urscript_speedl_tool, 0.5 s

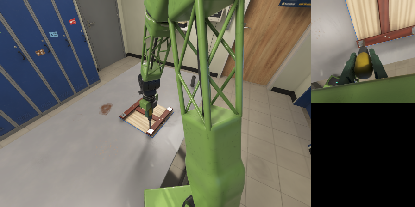R -40 570 530, -3 100 2, 57 1 82, 34. Base. Head -5 42. Camera 748, 0 67 74, 100 0 0

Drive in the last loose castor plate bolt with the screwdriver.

speedl(in_tool([0.000, 0.000, 0.000, 0.00, 0.00, 0.00]), a=5)
rq_move(200)
set_base([0.000, 0.000, 0.000])
set_head([0.00, 0.00])
